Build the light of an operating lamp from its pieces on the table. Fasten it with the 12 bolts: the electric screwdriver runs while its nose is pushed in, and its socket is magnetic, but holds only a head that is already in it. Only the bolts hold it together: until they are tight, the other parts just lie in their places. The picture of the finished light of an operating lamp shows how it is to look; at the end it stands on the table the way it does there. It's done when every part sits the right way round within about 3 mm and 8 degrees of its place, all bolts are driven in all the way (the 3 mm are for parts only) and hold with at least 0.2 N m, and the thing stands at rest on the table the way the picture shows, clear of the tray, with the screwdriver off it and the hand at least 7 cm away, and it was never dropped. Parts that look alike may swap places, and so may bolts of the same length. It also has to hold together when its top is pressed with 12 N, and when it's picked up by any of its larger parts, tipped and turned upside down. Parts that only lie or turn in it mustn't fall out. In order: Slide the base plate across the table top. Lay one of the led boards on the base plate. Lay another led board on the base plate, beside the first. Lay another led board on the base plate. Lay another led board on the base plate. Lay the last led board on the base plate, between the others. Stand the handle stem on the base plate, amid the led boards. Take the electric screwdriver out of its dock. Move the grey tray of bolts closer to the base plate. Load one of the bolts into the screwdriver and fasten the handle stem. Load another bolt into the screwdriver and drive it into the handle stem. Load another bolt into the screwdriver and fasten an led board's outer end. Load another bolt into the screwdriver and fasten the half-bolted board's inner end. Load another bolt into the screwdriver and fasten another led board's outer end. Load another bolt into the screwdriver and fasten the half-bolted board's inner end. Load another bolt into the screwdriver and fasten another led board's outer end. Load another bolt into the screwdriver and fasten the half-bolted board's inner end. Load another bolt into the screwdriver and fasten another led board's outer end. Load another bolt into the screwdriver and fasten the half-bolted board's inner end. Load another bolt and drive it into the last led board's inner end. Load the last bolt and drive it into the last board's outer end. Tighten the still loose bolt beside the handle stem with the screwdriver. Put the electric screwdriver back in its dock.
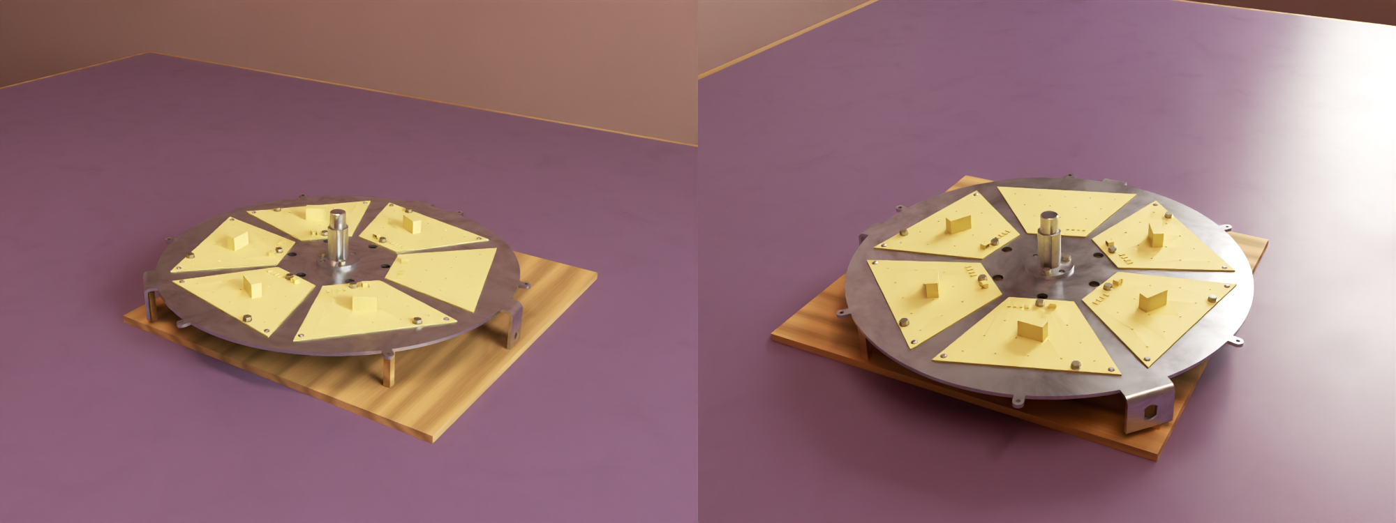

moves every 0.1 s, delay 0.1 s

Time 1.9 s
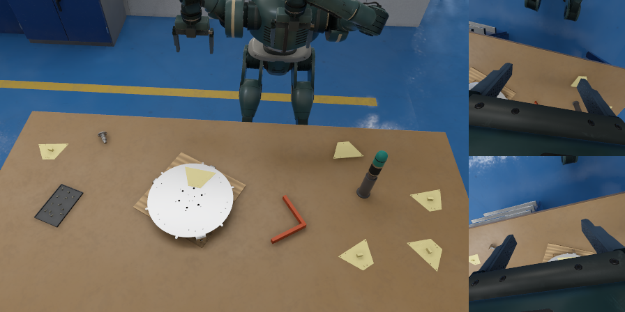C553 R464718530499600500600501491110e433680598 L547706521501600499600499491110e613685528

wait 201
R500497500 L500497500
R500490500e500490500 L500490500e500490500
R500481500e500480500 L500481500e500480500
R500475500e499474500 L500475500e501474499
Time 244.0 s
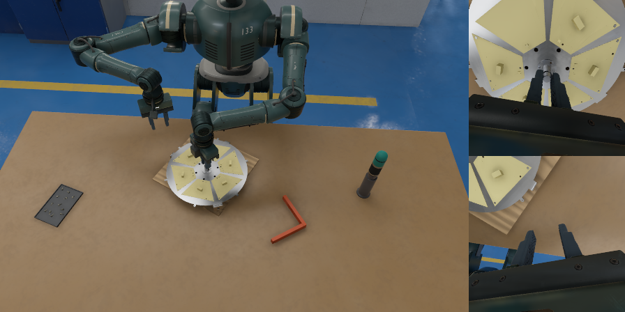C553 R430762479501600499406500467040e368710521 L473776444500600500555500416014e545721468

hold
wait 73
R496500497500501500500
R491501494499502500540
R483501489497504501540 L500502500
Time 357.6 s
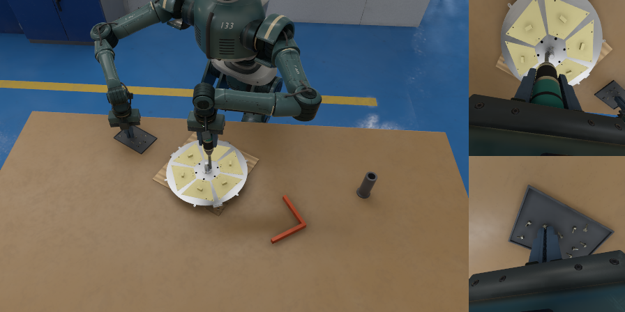C553 R396793493500600500600500509002e372726565 L476748448500600501402499518036e551703449

L500505500
L500505500
L500505500
L500506500500500500500
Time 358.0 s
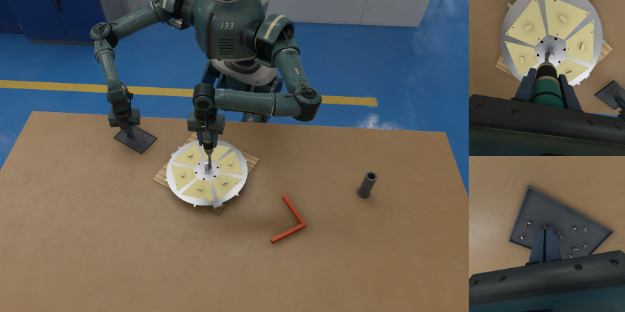C553 R396793493500600500600500509002e372726565 L476748448500600501402499518036e551703449

hold
R499499500
R500496500 L500506499
R501489499500502499500
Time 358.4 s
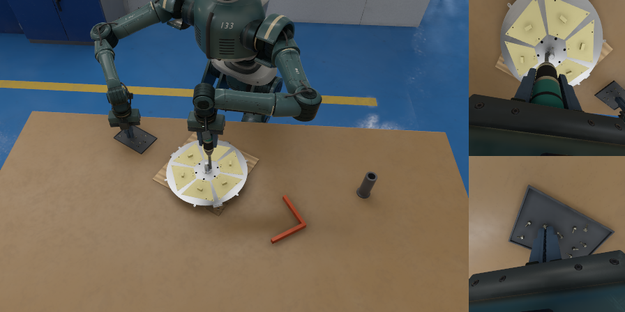C553 R396793493499600500600501509002e372726565 L476748448500600501402500518036e551704449

R503483499499504497500
R509485498497512493500
R516491497495522488500
R521496497496528483500
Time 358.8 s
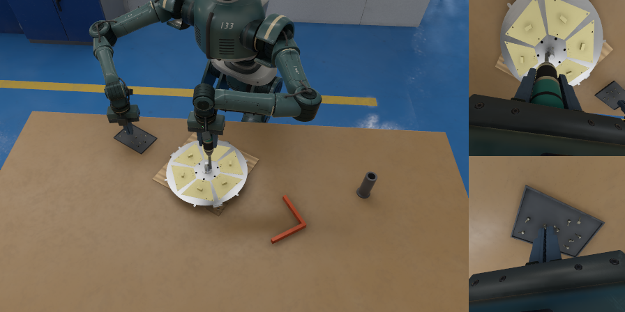C553 R398787492506600496600493496002e371725568 L476748448500600501402499518036e551704449

R521496496496529481500
R522496495498529480500
R522495495499529479500
R522495495501528478500
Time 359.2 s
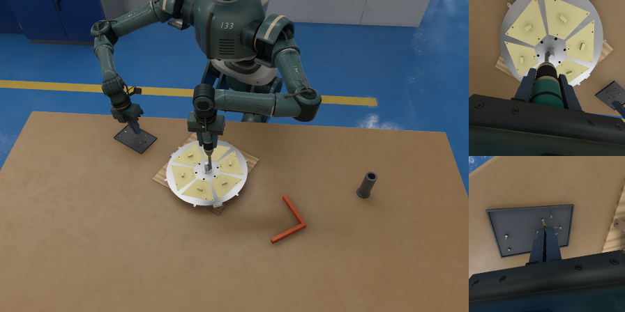C553 R407785490530594484583466456002e370729574 L476749448500600501402499518036e551704449

R521495496503527477500
R522494496505526476500
R522494496506525475500
R521494495507524474500
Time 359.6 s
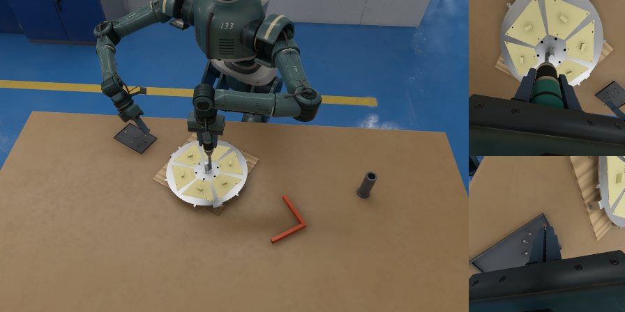C553 R416782488551581472544447427002e371734579 L476749448500600501402499518036e551704449

R521494495509522474500
R521494496511521473500
R521493496512519472500
R521493497512517472500
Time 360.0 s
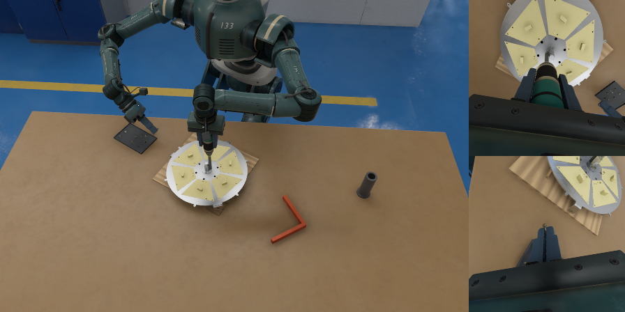C553 R425780487569562462496451413002e373740583 L476749448500600501402499518036e551704449

R521494497513516472500
R521494497515514471500
R520493497515512470500e508514503
R517493498513509475500
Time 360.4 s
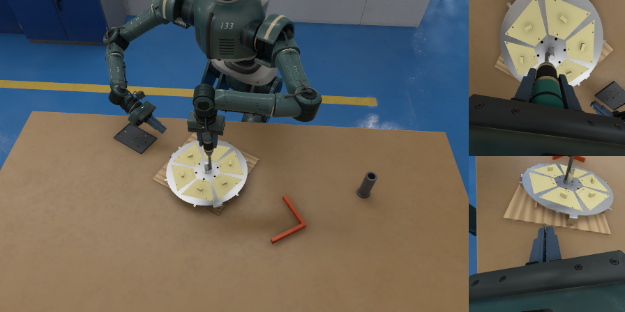C553 R434777486581537455460479411002e377747585 L476749448500600501402499518036e551704449

R512495498511506481500
R507497498506503488500
hold
hold
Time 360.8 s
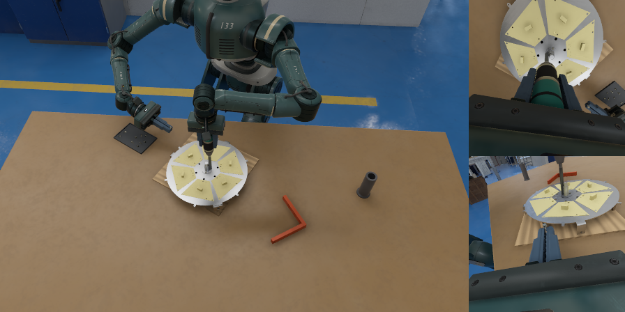C553 R439775485585523452451502413002e379750585 L476749448500600501402499518036e551704449

hold
hold
R500501500
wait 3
L500503500
R500500500 L501487500
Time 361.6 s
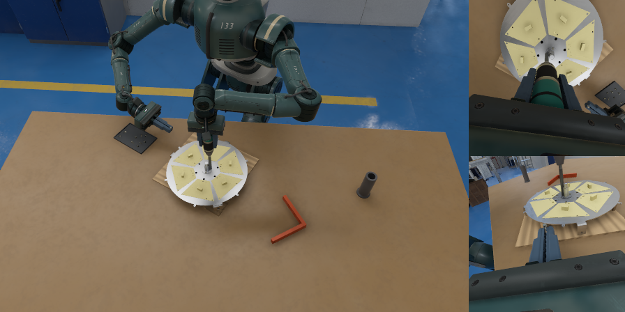C553 R439775485585523452451501413002e379750585 L476749448500600501402499518036e551704449

L502466500
L502463501
L500475501
L497486502
